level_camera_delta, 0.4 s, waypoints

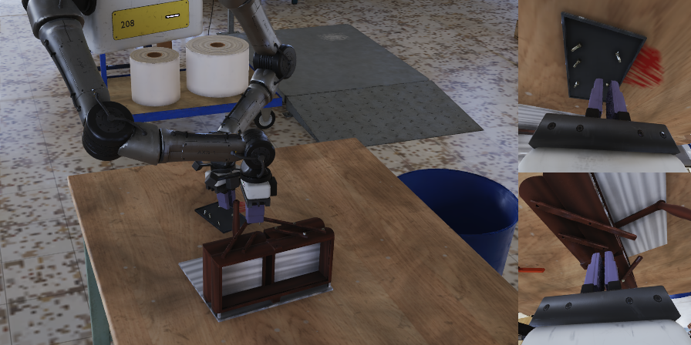R 11 959 1614, 0 100 0, -18 0 98, 6. L -65 1131 1975, 10 99 -8, 77 -3 64, 10. Base. Camera 1174, 1 46 89, 100 -2 0

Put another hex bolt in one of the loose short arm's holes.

R500500500500500500494 L504499523505446510500 B500500500
